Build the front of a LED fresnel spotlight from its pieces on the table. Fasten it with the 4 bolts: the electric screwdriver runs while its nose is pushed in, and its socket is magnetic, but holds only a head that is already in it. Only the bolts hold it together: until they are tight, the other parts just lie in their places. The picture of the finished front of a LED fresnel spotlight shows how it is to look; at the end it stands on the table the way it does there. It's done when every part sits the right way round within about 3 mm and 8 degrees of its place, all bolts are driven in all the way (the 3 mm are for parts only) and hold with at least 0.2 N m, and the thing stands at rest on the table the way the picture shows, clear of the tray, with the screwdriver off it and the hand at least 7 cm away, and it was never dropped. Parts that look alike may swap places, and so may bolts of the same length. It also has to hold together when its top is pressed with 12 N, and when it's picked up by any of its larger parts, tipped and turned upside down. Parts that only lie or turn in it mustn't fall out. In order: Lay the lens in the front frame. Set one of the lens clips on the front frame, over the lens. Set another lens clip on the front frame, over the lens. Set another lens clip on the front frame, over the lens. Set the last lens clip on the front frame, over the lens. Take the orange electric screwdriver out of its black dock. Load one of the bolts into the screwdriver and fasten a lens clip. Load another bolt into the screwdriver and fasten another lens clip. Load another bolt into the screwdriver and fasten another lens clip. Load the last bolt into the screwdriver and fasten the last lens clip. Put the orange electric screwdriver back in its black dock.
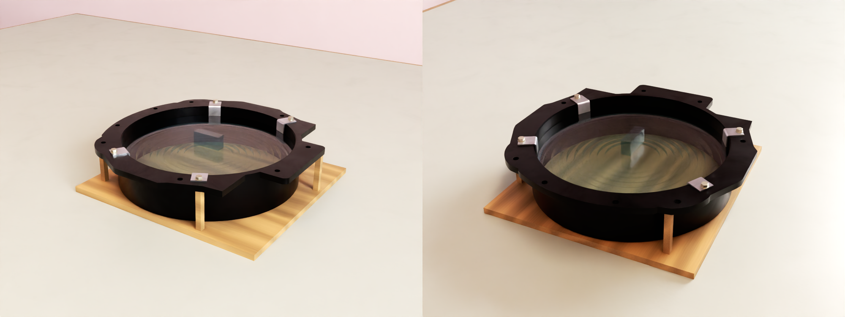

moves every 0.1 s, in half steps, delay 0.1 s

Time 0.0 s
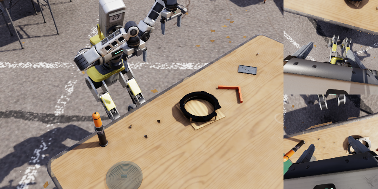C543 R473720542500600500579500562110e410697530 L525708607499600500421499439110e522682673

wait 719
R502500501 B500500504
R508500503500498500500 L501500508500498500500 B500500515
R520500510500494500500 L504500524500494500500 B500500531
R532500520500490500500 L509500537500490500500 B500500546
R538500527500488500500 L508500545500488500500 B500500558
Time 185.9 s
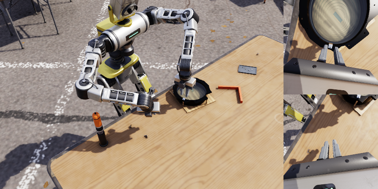C543 R491770500514589544599491487013e414711492 L539776540501600502582501443021e550687601

R482524455470482502500
R482522455470480502500
R483524456471480505500
R482526458471480505500
R484526459474480505500
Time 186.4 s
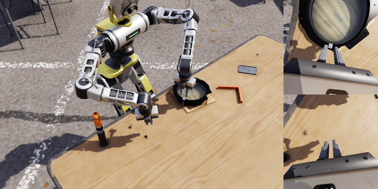C543 R486776488506598520599493507013e414710492 L539776540501600502582501443021e550687601

R484528465476482504500
R490532474481486505500
R492532484488492503500
R496526492494496501500
R500518497
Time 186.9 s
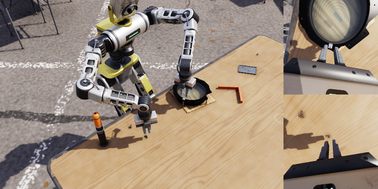C543 R483784480500600502598499522013e414711493 L539776540501600502582501443021e550687601

hold
hold
hold
R500500500
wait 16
R500504500
R500512500
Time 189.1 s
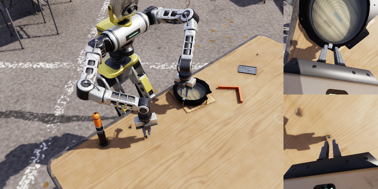C543 R483787479500600500597500523013e414712493 L539776540501600502582501443021e550687601

R500522500
R500528500
R500528500
R500524500
R499518502
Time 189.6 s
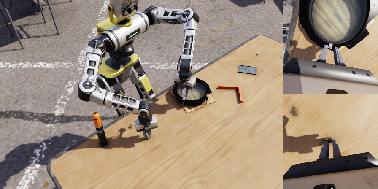C543 R483793479500600500597500523013e416714493 L539776540501600502582501443021e550687601

R500512500
hold
hold
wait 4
R500500500500500500487
hold
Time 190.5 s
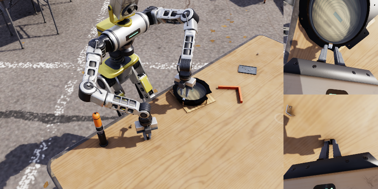C543 R483795480500600500597500523013e416716493 L539776540501600502582501443021e550687601

hold
hold
R500496500
R498488499
R498478499
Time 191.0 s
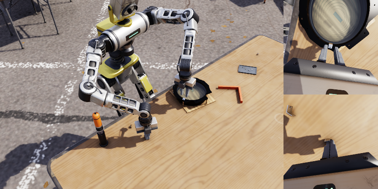C543 R483795480500600500597500523000e416715493 L539776540501600502582501443021e550687601

R500468500
R502466501
R500472500
R500482500
R500492500
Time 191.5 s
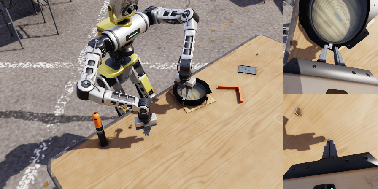C543 R483788479500600500597500523000e414713493 L539776540501600502582501443021e550687601

hold
R500500500
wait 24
R500496503 L500498500500502500505
R504488505503502500500 L499496502497506500500
R509478517507504498500e501488498 L496490505493512502500
R520468536512508494500 L494484508490520503497
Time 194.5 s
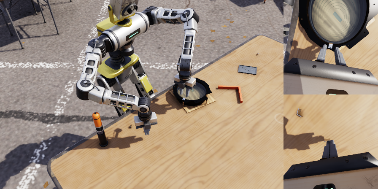C543 R483785480501600501597499522000e414712493 L539776540501600501581500442026e550687602

R531462555520514490500 L493480509489526501500
R540462569526516490500 L491478511488528503500
R544464577529518489500 L490476513486530502500
R546464581531518489500 L492476514484530501500
R547466580531518489500 L490476513486530499500
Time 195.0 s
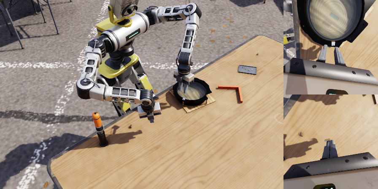C543 R492776495510598519599488509000e416710492 L537770543498600490566494425023e555683610

R547468580530518491500 L489478511486530499500
R547470580531518493500e520502500 L490476510486530499500
R547472580532516495500 L490478513486530499500
R547476580532516495500 L490478513484530498500
R545482578532516495500 L489478514484530495500
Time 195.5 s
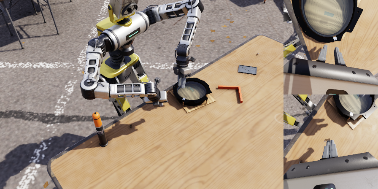C543 R505767517522587544598482488000e421712492 L534764546494597477542481411023e559679619

R545482578532514495500 L489476514484530495500
R545482578532514495500 L488478516484530495500
R545486576531514496500e528520504 L491478515484528495500
R542490573531512496500 L491478515483528492500
R536492561527510498500 L489480517483528492500
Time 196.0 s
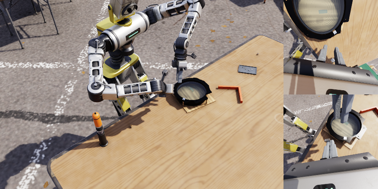C543 R517762539533570564594484469000e428718493 L531758550491593464514465407023e563678630

R524496544518506499500 L488478516483528492500
R513498525511504499500 L488480516482528491500e506492535
R507500511 L488480516483528489500
R502500501 L486480517483526489500
L486480517481526488500
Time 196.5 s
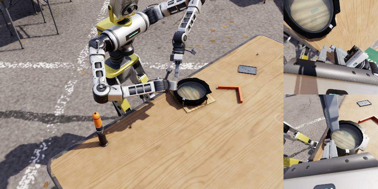C543 R523761549537559572592489462000e432722495 L528752555488587452486450414023e564677641

L489484514481524488500
L488494509486520489500
L488508499491516493500
L490520487494510495500
L494526482
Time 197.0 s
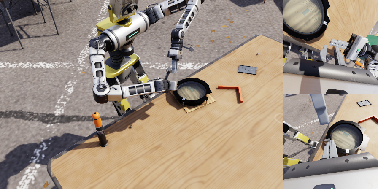C543 R523761549537559572592489462000e432722495 L525749557485580442464441427023e565679647

L495522484
L497512490
hold
L500502500
hold
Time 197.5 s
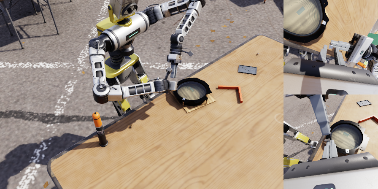C543 R523761549537559572592489462000e432722495 L524754554485580442463441429023e566681643

hold
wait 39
L500500497
L496506492
L494512488
L495516486
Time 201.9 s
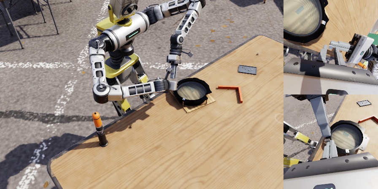C543 R523761549537559572592489462000e432722495 L523755553485580442463441429023e566682642

L497516488
L497512490
L496508495
hold
hold
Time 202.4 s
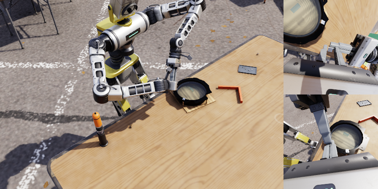C543 R523761549537559572592489462000e432722495 L522758550485580442463441429023e566684637

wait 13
L500500500500500500494
hold
hold
L500500500500500500494
hold
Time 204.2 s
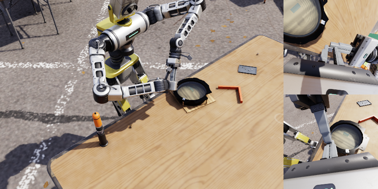C543 R523761549537559572592489462000e432722495 L522758550485580442463441429017e566685637

L501500498499500502495
hold
L500500500500500500500
hold
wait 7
R502500501500500500514
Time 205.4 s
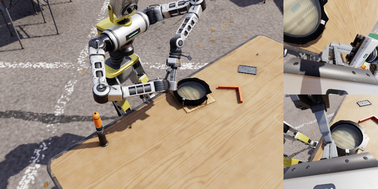C543 R523761549537559572592489462000e432722495 L522758551485580442463441429013e567685638

R502500501500500500512
R500500500
hold
hold
R498496496 L500496503
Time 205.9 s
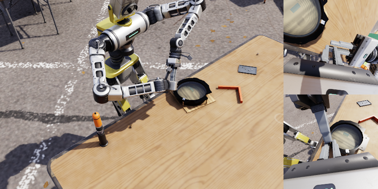C543 R523761549537559572592489462012e432722495 L522758550485580441463441429013e567685637

R494492488 L501488508
R486482476 L506484515504498501500e495478514
R474474465 L510486520509496502500
R462474455 L508498519516494499500
R452482448 L511514516523490500500
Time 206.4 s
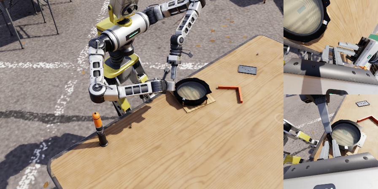C543 R519757543537559571592488462012e428720494 L524755554485582445465443425013e566681640

R446492445 L513526510529488502500
R447500448 L513532510530486501500
R456504458 L510532510531486499500e486490453
R469506471 L510532510531484499500
R482504484 L510532510531484496500
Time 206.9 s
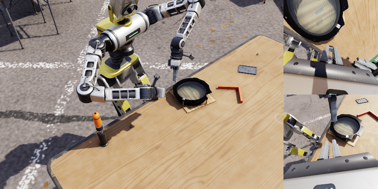C543 R506756531537559571592488462012e414718494 L526762557490593465474463411013e563678632

L510532510531484496500
L509532507529484495500
L509532507529484495500
L507536508524486496500
L505540506515490497500
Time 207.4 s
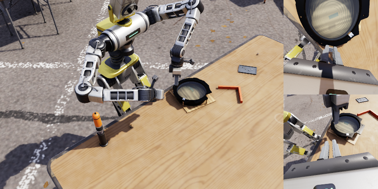C543 R504756529537559572592489462012e412718494 L529771559497600494489494401013e559680619

L505538504510496497500
L502528501
L500516500
R500500500 L500506500
hold
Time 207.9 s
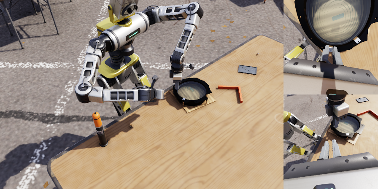C543 R504756529537559572592489462012e412718494 L530779560499600500492500400013e558684613

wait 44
L500502500
L498506499498498496500
L498510499
L497512500498500496500
L499512502500500497500
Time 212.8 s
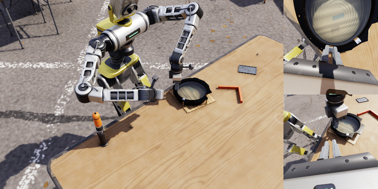C543 R504756529537559572592489462012e412718494 L529781560501600499493499400013e557684612

L497512500
L498510499e493500492
Re500496500 L500506500
L500502500
hold
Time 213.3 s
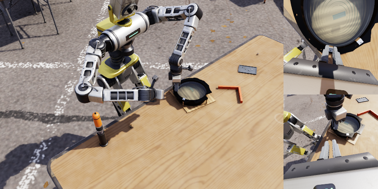C543 R504756528537559572592489462012e412718494 L529783560502600499493499400013e556685611

hold
hold
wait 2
L500500500500500500514
L500500500500500500509
hold
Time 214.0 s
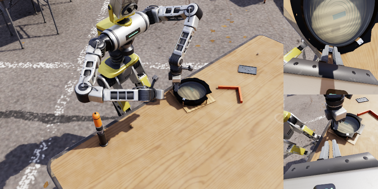C543 R504756529537559572592489462012e412718494 L529783560502600499493499400014e556685610

hold
hold
L500494500
L500486500
L501476498
L501470498
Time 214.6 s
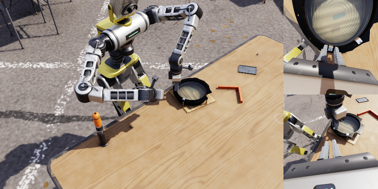C543 R504756529537559572592489462012e412717494 L529781560502600499493499400022e556684611

L500472500
L500482500
L500492500
hold
hold
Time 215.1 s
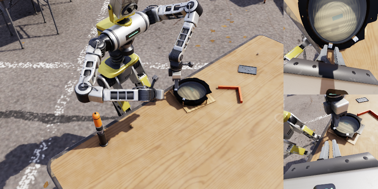C543 R504756529537559572592489462012e412718494 L529776560502600499493499400022e556681613

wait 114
R500500500500500500504
R495502496496498499500
R491502493492496497497
R481506488485490493500
R474510482478484493500
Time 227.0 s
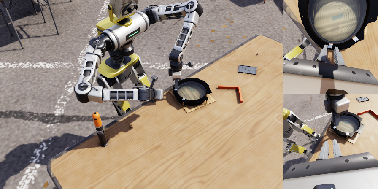C543 R503756528537561570592486464013e411717494 L529776560502600499493499400022e557681613

R467512477473482492500
R463514476472480491500
R463516476472478491500
R466516476472478493500
R466516476474478495500
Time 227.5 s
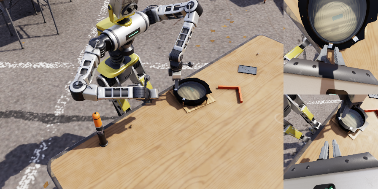C543 R495760522531574560595472485013e405715494 L529776560502600499493499400022e557681613

R466518476474478495500
R464520477474476495500
R464520477475474496500
R466520476475474496500
R466520476474474498500
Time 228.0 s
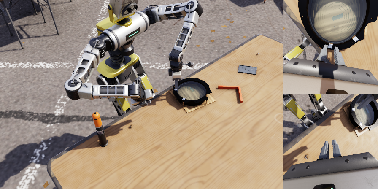C543 R485765515524585546593467514013e400713495 L529776560502600499493499400022e556681613

R466520476476474499500
R468522475476474499500
R466524476476472502500
R466522479476472502500
R467522477478472503500
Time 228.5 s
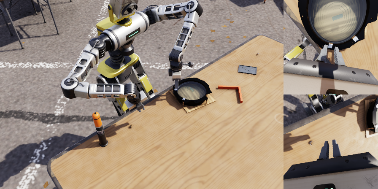C543 R476771509515594530585472544013e396712497 L529776560502600499493499400022e556681613

R467524477479472504500
R469526478478470506500
R469524478478470506500
R469524478479472507500
R470526479481472505500
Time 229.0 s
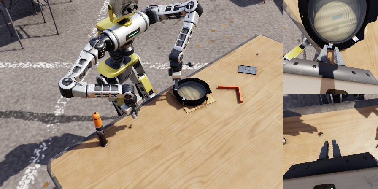C543 R467777503506599512570487570013e392712498 L529776560502600499493499400022e556681613

R475530483485476506500
R483534486489484504500
R492530491493492502500
R495522496
R498512499
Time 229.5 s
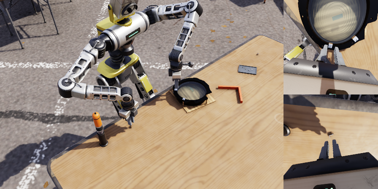C543 R461785498501600501556499583013e391713499 L529776560502600499493499400022e556681613

R500504500500500500500
hold
hold
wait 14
R500506500
R500514500
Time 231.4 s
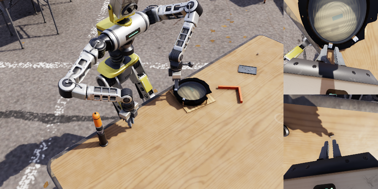C543 R461787498500600500556499583013e391713499 L529776560502600499493499400022e557681613

R500524500
R500530500
R500528500e509502495
R500520500
R500512500
